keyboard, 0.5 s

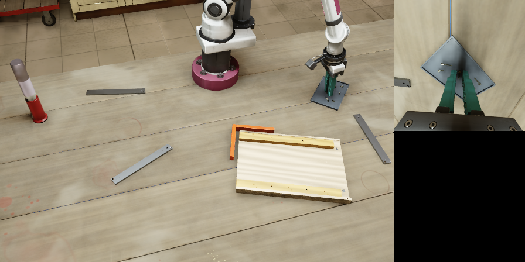R 457 891 998, 16 99 3, -23 0 97, 12. Camera 1668, 0 74 67, 100 0 0

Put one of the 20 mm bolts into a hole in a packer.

> x8
